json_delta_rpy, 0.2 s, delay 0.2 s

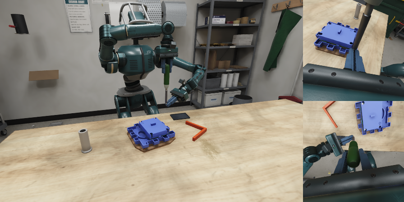R 459 6 325, -1 0 -100, 2 -100 0, 30. L 457 19 126, 8 -89 -45, -100 -9 1, 3. Base. Camera 1174 -435 466, -84 41 -35, 44 90 -2

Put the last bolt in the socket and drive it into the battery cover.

{"right": {"grip": 0.00}, "left": {"position": {"x": -0.1, "y": -0.2, "z": -1.0}, "rotation": {"roll": -3.7, "pitch": -0.2, "yaw": 0.0}, "grip": 0.00}}
